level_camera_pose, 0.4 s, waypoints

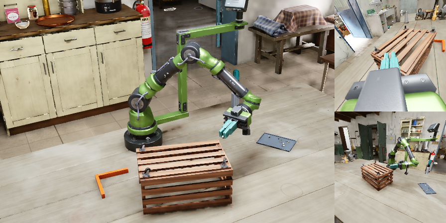R 174 782 1324, -60 18 -78, -79 1 62, 6. Camera 981, -2 46 89, 100 4 0
R543695581440518422421501562006

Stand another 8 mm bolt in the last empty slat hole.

R541699578439507421421501562000
